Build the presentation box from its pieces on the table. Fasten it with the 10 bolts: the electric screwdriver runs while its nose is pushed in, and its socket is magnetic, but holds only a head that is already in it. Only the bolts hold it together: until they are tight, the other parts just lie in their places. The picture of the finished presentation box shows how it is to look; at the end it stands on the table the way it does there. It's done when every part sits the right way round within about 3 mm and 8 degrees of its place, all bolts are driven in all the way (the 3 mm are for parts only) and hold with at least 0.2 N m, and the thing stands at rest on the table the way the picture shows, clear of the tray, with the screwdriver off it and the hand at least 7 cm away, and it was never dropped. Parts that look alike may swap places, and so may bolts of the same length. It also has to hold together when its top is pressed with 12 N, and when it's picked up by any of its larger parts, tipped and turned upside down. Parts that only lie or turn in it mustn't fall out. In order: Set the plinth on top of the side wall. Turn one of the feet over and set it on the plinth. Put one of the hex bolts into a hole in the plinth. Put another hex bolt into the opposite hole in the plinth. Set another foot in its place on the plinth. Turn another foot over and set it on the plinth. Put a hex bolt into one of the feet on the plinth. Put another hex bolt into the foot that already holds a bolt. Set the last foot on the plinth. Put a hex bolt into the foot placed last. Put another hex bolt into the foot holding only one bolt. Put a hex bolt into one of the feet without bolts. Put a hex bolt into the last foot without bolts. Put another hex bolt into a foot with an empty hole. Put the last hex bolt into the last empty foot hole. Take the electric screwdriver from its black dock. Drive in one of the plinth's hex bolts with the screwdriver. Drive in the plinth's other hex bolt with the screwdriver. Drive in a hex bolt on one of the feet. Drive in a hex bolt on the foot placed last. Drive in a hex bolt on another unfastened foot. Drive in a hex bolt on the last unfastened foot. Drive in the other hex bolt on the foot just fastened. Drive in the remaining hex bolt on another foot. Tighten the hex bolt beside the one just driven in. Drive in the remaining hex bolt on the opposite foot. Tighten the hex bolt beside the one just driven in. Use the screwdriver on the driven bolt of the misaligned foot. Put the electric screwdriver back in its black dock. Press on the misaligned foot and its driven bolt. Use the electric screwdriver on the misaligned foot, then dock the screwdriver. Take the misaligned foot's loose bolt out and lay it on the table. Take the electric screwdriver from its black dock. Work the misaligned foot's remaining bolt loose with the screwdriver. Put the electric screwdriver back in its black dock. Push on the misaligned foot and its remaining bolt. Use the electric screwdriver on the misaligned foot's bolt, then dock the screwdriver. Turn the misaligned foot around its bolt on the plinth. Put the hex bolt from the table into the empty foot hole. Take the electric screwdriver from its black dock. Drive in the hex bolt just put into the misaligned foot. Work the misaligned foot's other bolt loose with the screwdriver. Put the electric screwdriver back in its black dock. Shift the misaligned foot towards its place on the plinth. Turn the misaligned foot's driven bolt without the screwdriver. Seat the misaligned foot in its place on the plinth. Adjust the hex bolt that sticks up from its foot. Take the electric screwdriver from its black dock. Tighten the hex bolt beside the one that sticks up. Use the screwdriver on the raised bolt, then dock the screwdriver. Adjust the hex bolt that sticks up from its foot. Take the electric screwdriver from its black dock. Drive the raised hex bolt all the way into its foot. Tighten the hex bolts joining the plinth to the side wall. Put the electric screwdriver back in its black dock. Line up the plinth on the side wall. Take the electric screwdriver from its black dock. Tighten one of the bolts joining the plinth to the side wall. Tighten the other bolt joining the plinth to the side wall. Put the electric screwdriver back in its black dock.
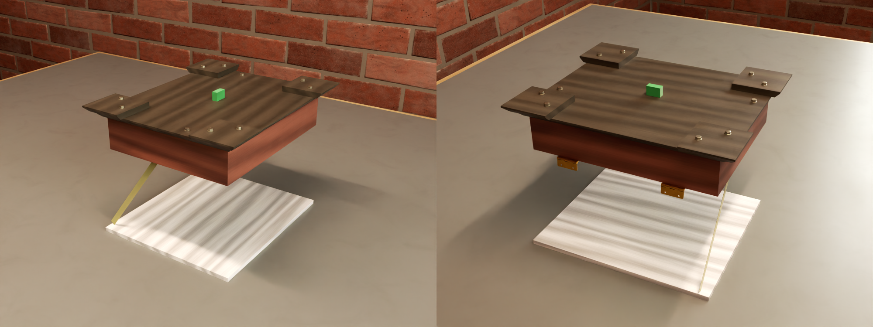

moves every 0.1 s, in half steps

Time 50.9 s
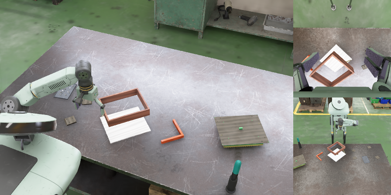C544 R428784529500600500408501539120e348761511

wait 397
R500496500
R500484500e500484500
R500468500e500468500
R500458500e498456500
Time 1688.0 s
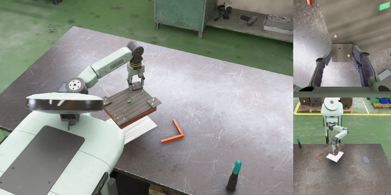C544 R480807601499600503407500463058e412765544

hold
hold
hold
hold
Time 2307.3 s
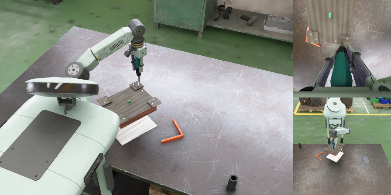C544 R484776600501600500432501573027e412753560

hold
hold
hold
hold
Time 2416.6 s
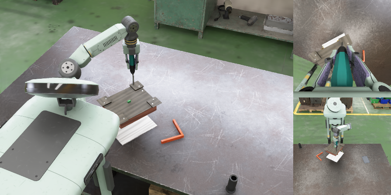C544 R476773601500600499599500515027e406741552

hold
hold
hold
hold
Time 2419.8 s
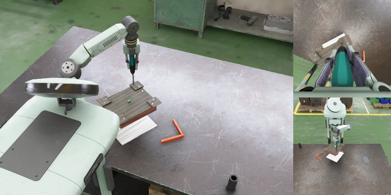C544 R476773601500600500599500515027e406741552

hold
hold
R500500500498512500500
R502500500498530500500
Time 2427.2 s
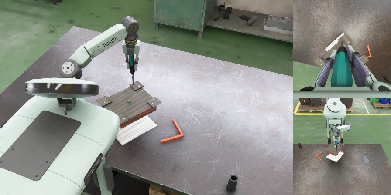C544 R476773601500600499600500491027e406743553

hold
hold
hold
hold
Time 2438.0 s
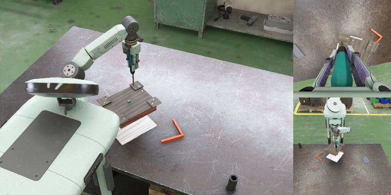C544 R476773601500600500576500435027e407751557

R502496498500520500500
R500496500500498500500
R500496500500482500500
R500496498500474500500
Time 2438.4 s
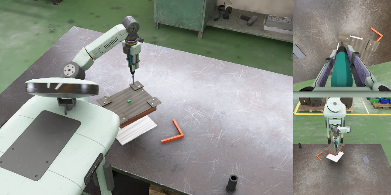C544 R476773601499600499576500435027e407751558

R500496498500472500500
R500496498500472500500
R498496498500470498500
R498496500500472498500
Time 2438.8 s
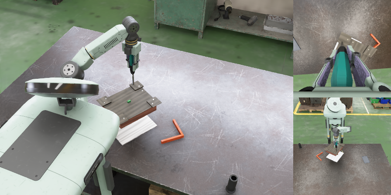C544 R476773601499600500589500454027e407749557

R498496500500472498500
R500496500500472500500
R500496500500472500500
R500496500500472500500
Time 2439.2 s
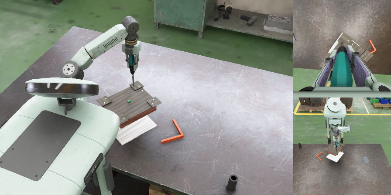C544 R476773601499600499596500473027e407748556

R500496500500472500500
R500496500500472500500
R500496500500476500500
R500496498500486500500
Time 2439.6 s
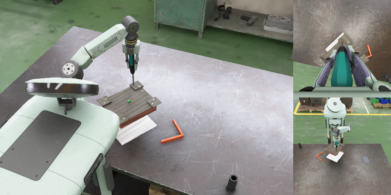C544 R476773601500600499600500490027e407747555

hold
hold
hold
hold
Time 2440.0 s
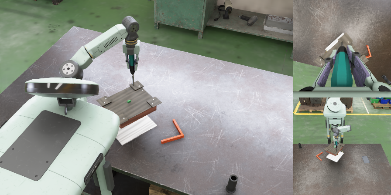C544 R476773601500600499600500491027e406746555

hold
hold
hold
hold
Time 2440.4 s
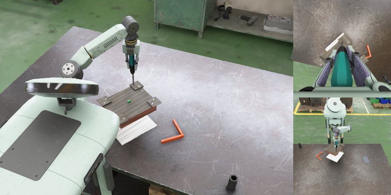C544 R476773601500600499600500491027e406747555

hold
hold
hold
R500496500500502500500
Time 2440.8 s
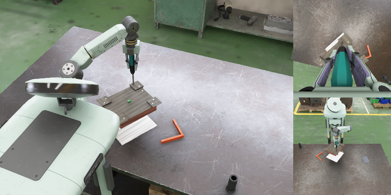C544 R476773601500600499600500491027e406747555

R500496500500512500500
R502496500500522500500
R502494498500526500500
R500494498500528500500
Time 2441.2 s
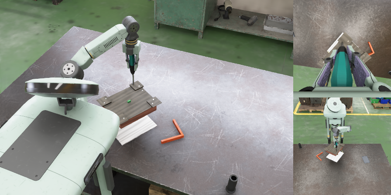C544 R476773601499600499597501476027e407747556

R498496498500528498500
R498496498500528498500
R500496500500528500500
R500496500500528502500
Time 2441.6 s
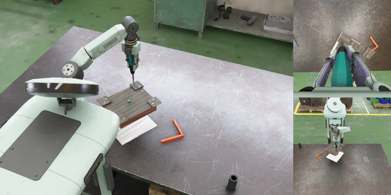C544 R476773601500600500590500457027e406749556

R500496500500528502500
R498498500500528502500e505512507
R500498502498526500500
R502498500498526500500
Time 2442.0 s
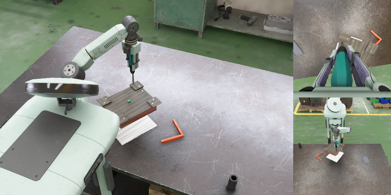C544 R476772601500600499580500440027e407751557

R502498498500528500500
R500500498502524500500
R500500500500506500500
R500498500500486500500
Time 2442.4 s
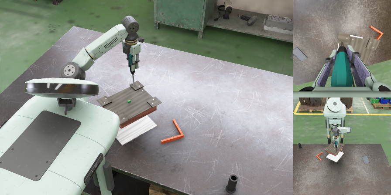C544 R476772601499600499574500432027e408751558

R500498500500474500500
R500498498500472500500
R498498498500472500500
R498498498500472500500
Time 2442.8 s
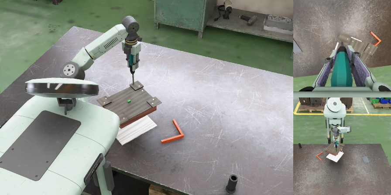C544 R476772601499600500586500448027e407750557

R498498500500472500500
R500498500500472500500
R500498502500472500500
R502498500500472500500
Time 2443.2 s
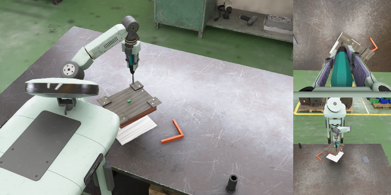C544 R476772601499600499594500466027e407749556

R502498500500472500500
R502498500500472500500
R500498500500472500500
R498498498500474500500
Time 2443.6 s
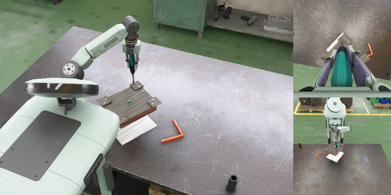C544 R476772601500600499599500486027e407748556

R498498498500484500500
hold
hold
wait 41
R500496500
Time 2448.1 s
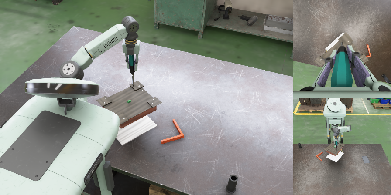C544 R476772601500600499600500491027e407747555

R500494500
hold
R500496500
hold
hold
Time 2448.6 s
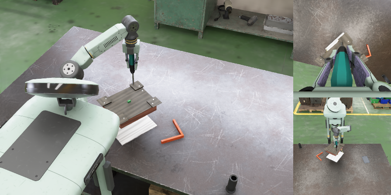C544 R476772601500600499600500491027e407747555

hold
hold
hold
hold
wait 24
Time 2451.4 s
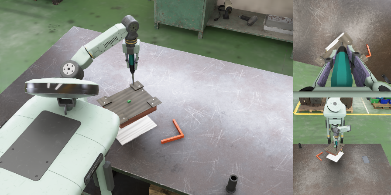C544 R476772601500600499600500491027e407747555

hold
hold
hold
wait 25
R500500500
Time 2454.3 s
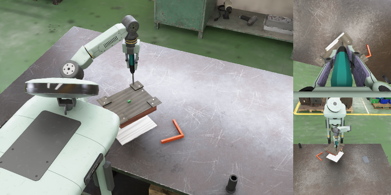C544 R476772601500600499600500491027e407747555

hold
R500500498
R500500498502500500500
R500500498
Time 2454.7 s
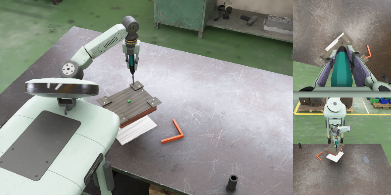C544 R476772601500600500600500491027e407747555

R500500500
R500500500
hold
R500500498
